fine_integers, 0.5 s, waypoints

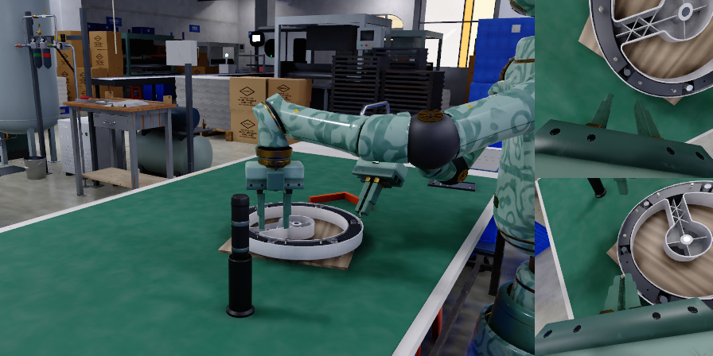R 452 186 94, 26 56 -78, 83 -54 -11, 6. L 612 341 97, -1 1 -100, -93 -36 1, 38. Base. Camera 362 1194 417, 29 -92 -25, -95 -30 1
45153,18572,9431,-23435,-12135,-7308,603,61217,34088,9688,25890,-17789,-191,3770,0,0,0

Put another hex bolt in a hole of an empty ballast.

46559,22126,7199,-22994,-13519,-8315,0,61229,34053,9687,25896,-17780,-38,3770,-8,-25,5
